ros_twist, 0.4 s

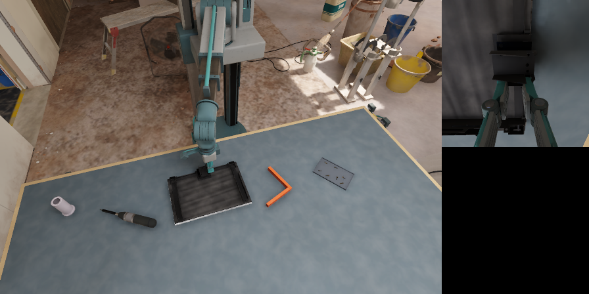R 628 -200 59, 0 0 -100, -100 -4 0, 17. Base. Camera 1177 -277 909, -59 14 -79, 27 96 -3

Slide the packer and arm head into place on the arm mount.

twist: {linear: {x: -0.001, y: -0.002, z: -0.018}, angular: {x: 0.00, y: 0.00, z: 0.00}}
gripper: {position: 0.009}
cmd_vel: {linear: {x: 0.000, y: 0.000}, angular: {z: 0.000}}
